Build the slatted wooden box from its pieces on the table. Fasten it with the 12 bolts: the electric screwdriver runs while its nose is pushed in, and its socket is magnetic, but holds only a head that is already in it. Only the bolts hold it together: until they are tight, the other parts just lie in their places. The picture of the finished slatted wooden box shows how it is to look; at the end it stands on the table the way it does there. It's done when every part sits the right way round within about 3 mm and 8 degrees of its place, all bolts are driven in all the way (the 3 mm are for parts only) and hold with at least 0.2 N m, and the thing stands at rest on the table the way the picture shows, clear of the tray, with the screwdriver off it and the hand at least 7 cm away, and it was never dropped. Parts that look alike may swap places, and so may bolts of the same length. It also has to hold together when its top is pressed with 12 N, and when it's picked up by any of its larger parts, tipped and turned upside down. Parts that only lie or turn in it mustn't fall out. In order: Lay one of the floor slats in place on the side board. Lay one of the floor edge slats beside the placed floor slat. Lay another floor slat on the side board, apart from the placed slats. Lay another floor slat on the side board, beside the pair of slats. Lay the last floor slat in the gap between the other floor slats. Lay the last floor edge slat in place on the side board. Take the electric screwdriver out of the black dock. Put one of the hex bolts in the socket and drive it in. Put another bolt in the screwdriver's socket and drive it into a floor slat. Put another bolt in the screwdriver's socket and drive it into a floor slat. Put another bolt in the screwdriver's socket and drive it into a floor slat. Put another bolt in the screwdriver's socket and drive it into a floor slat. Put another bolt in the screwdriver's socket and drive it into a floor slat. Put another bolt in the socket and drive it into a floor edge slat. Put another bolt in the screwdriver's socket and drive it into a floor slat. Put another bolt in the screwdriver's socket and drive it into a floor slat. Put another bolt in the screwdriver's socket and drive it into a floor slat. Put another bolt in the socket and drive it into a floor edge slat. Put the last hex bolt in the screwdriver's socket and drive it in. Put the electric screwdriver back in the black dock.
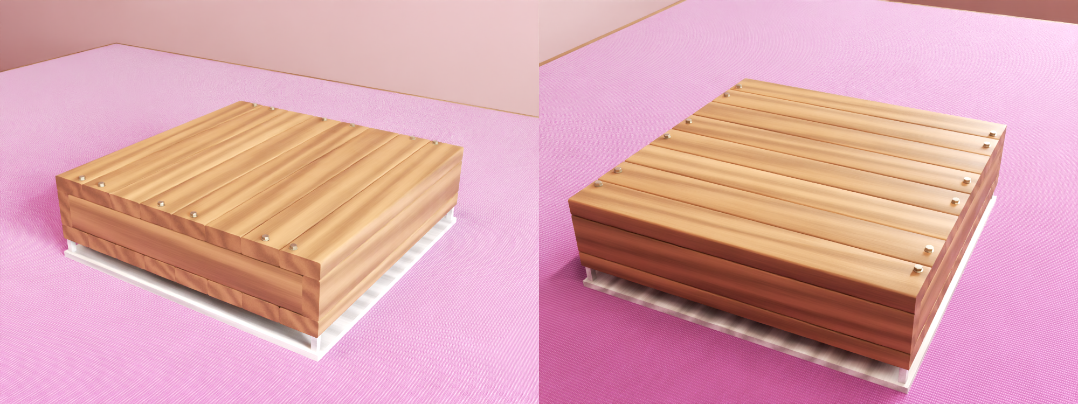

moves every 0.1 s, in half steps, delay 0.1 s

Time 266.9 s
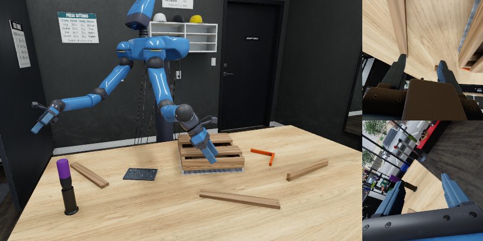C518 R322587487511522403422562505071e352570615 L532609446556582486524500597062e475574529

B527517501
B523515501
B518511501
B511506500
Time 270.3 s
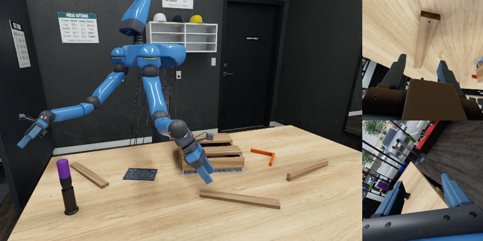C518 R318599474511522403422562505071e347582603 L528620433556582486524500597062e471585517

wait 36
L500502500
L500510500
L500520500
L500534503
L500540503
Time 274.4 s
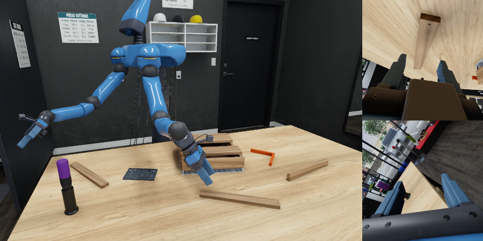C518 R318599474511522403422562505071e347582603 L528624433556582486524500597062e471586517

L502536501
L500526500
L500514500
hold
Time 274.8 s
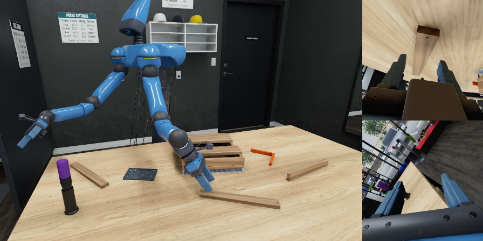C518 R318599474511522403422562505071e347582603 L528631434556582486524500597062e471587518

hold
hold
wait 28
L502500501
L510502498
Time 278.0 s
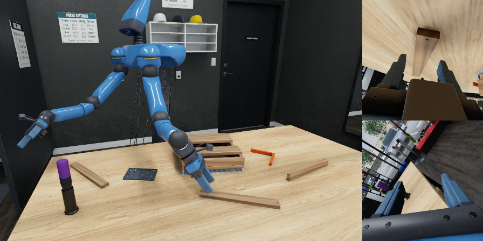C518 R318599474511522403422562505071e347582603 L528631433556582486524500597062e471587518

L521504496
L527512496
L528520494500500503500
L519526495
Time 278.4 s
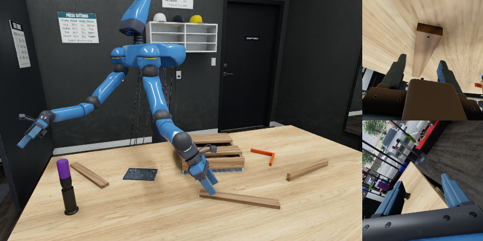C518 R318599474511522403422562505071e347582603 L534634432555582486524500597062e474582515

L507528498500500500500
L500524500
L497514500
hold
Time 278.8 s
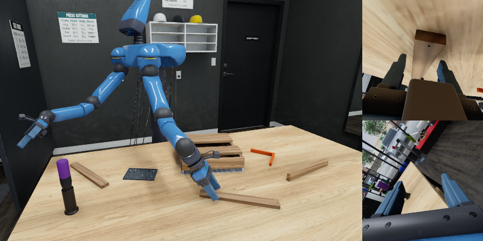C518 R318599474511522403422562505071e347582603 L534639432556582487524500597062e475581514

hold
L500500500500500500460
L500500500500500500460
L500498500500500500460
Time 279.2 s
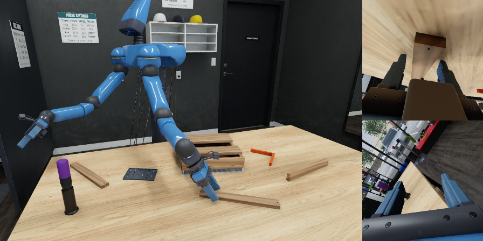C518 R318599474511522403422562505071e347582603 L534640432556582486524500597062e475581514

hold
L502500501500500500460
L502500501500500500461
hold
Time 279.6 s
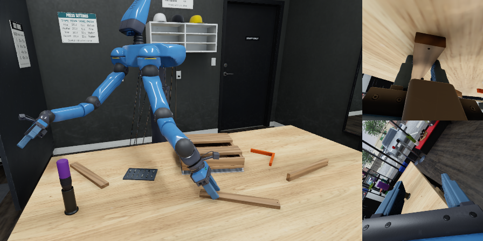C518 R318599474511522403422562505071e347582603 L534639432556582486524500597037e475581514

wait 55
R500500503500498503500 L500496500
R504500508498496509500 L500488500
R506500518498494519500 L499476502
R505500529496490530500 L497462500498500499500
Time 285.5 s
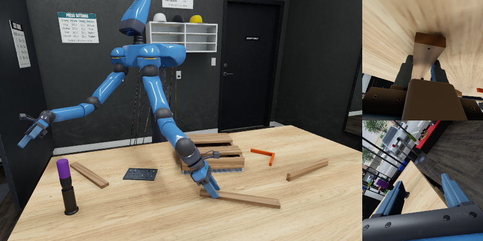C518 R319599476512522403417556503071e348584604 L534637432555582487524500597037e475581515

R505500535494484539500 L488452503494498501500
R507502539494482546500 L473448504488494503500
R510500542492482548500 L455448508478490505500
R512502543492482548500 L436450513470486509500
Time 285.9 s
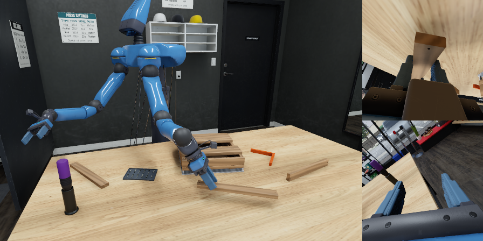C518 R321599486517523404403521488071e349592611 L527625433553582479518513597037e471588519

R511502544492482548500 L421452516464482512500
R508502545492480548500 L409452517462480516500
R509502543492480548500 L405454516459482519500
R510502542492482548500 L401456515460482521500
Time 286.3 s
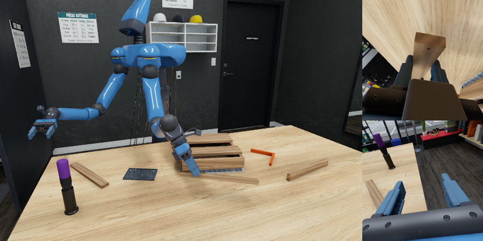C518 R323600495522525406405484474071e350599618 L507614437546580462501543590037e463600529

R509502543492482548500 L402456516460482524500
R509502543492480548500 L402456516463484527500
R510502542492480548500 L401454518463484530500
R510502542492480548500 L403452519465486531500
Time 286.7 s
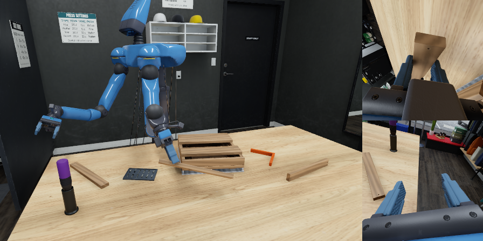C518 R325601505525529408422449463071e351603623 L485604441535575445479564574037e456607537

R506504543492480548500 L403452519468486533500
R506502543491480547500 L400452519470488535500
R509502543491480547500 L398452518470490537500
R511504544492480548500 L398450515472490539500
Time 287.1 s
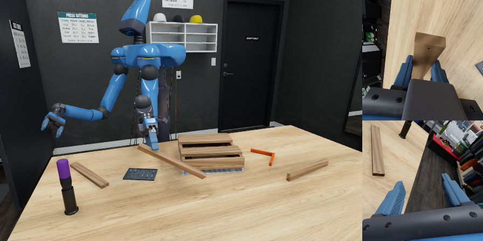C518 R326601513528532409448426458071e353607629 L466595446523570432457570558037e450611542

R511502544492480548500 L398450515475490541500
R509504543491480547500 L397452517476492542500
R509504543491478547500 L398452518479494542500
R509502543492478548500 L400450519482496545500
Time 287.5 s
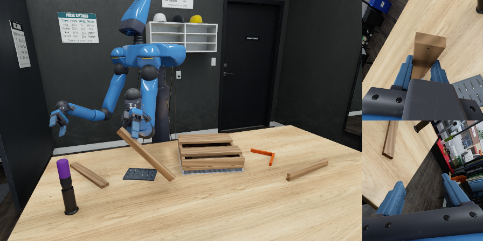C518 R329602523529537412485410458071e355611635 L443585450506562422433561542037e444612544

R509502543494478546500 L397448523484498546500
R510502542492478545500 L399448524485498547500
R509504543492476545500 L399450524488500547500
R509502543494476546500 L398452521490502548500
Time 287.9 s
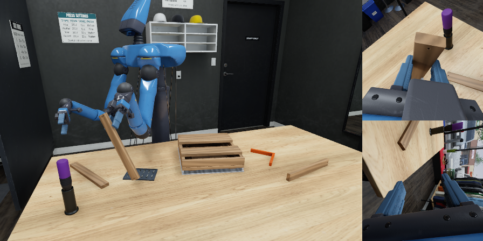C518 R331603534530543415530411465071e357613639 L418572456484551415413533536037e438611545

R509502543494476546500 L401452521492502548500
R508502545494476546500 L402450524495504547500
R509502546494476546500 L406452522496506543500
R509502546492474545500 L418458519499506540500
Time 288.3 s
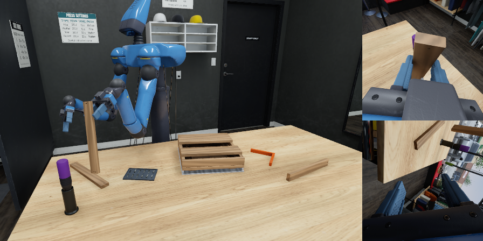C518 R333603544528549418565427478071e359616644 L397562461466539415408502538037e432610544

R508504547493474543500 L438466514499506533500
R508506547495474545500 L458478510499504520500
R509508546496474546500 L478488505500502510500
R508506545495474545500 L490494502
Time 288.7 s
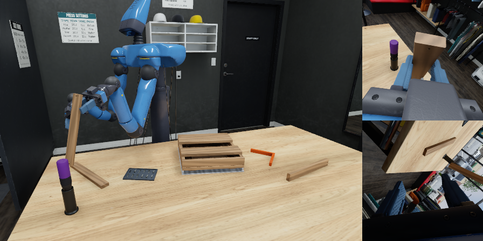C518 R334605553527555421586450494071e362618649 L389558463459534416409490540037e428609544

R508504545496472543500
R508504545496472543500
R509504543497472542500
R509502540498474537500 L502500501499500502500
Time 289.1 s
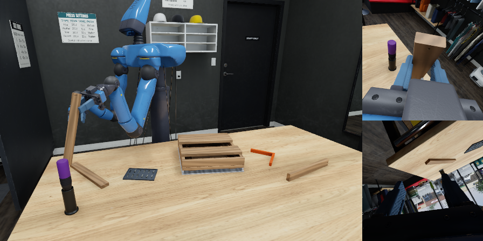C518 R336606563524561424597481515071e365619653 L388558463458534416409490541037e428609544

R506502533499480530500
R502502522499486520500
R501500511498492512500
R501500506 L500498500
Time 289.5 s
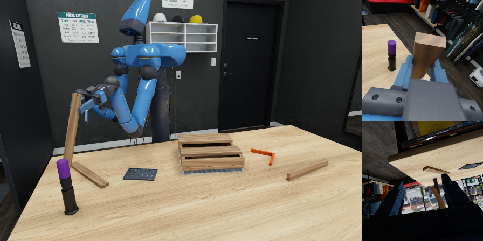C518 R337606568522564426596497526071e367620655 L389558463458534416409489541037e428609544

hold
hold
hold
hold
hold
hold
R500500500
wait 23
R500494500 L500492500
R500484500e498484499 L500484500e498484499
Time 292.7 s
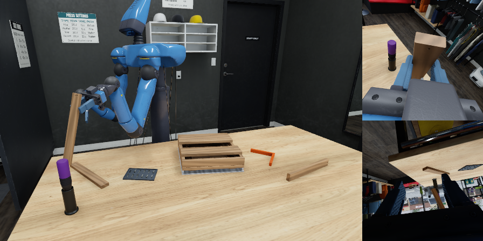C518 R337606568522564426596497526071e366620655 L389557463458534416409489541037e428609544

R502474501e500472500 L500476500e502474501
R502468501e502464501 L502468501e502466504
R502460501e500458500 L502458501e502460501
R500452500e500450500 L502450501e500450500
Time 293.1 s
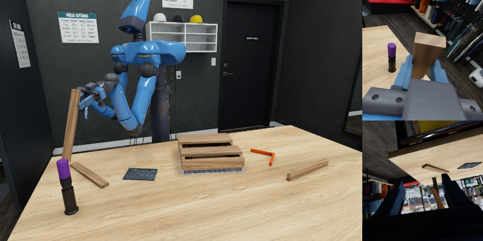C518 R337600568522564426596497526071e366612655 L389552462458534416409489541037e428602544

R500446500e500442500 L502444501e500444503
R500438500e502434501 L500438500e502436504
R500432500e503424503 L500432500e502428507
R500430500e505414507 L499428502e506420512
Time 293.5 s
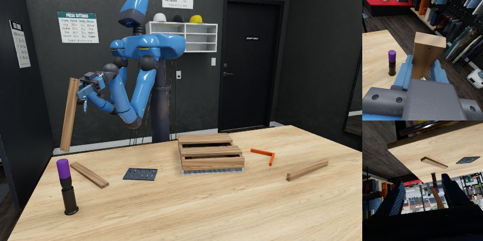C518 R337585568521564426597498526071e365602654 L389537462458533415409489541037e427590541

R500428500e511402512 L499426502e509414520
R500426500503498500500e516392515 L500424500e513406528
R500424500e521382522 L500424500e518400538
R498426499e527372530 L500424500e522396546
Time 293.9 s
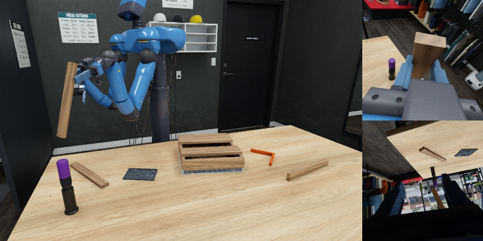C518 R337571568521564426596498526071e362591651 L389523463458533415409489541037e425577537

R498428499e535366536 L500426500e527394555
R498432499e540360543 L500430500e531392563
R498436499e546358548 L500436500e535394572
R498442499e550356553 L500440500e537396578
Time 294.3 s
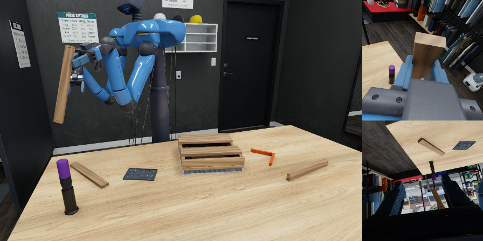C518 R337556568521563426597498526071e360580648 L389508463458532415409489541037e423564534

R498448499e553358555 L500448500e539400583
R498456499e555364557 L500456500e540408584
R498464499e556374558 L500464500e540416584
R498476499e555386557 L500474500e539426583
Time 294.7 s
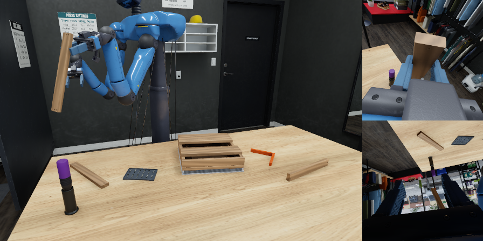C518 R337546568521563426597498526071e360570649 L389497463458532415409489541037e424554535

R498484499e551400551 L500482500e537438576
R500492500e543418545 Le533450568
Re537434537 Le527460555
Re529450528 Le522470543
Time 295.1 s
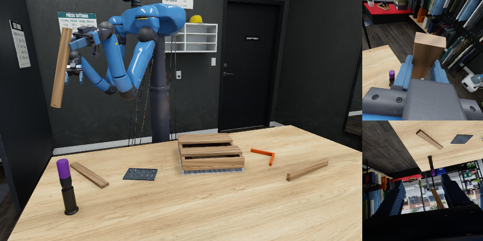C518 R337544568522564426596498526071e364562653 L388495463458533415409489541037e426549541

Re518466519 Le513480528
hold
hold
hold
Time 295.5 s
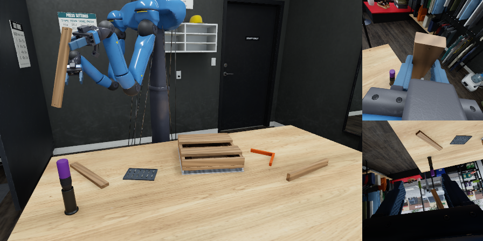C518 R337544568522565427596497527071e367557655 L389496463458534416409489541037e428547545

hold
hold
hold
hold
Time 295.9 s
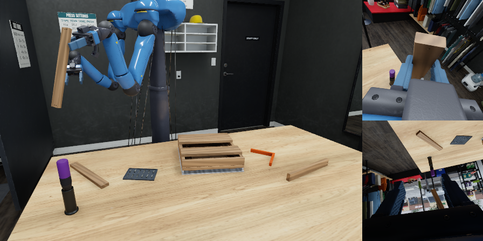C518 R337544568522565427596497527071e366557655 L388496462458534416409489541037e428547544

L502498501
hold
hold
hold
hold
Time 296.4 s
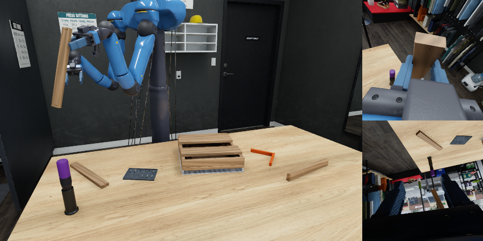C518 R337544568522565427596497527071e366557655 L389495463458534416409489541037e428547544

hold
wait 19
B497501505
B490504516
B480507531
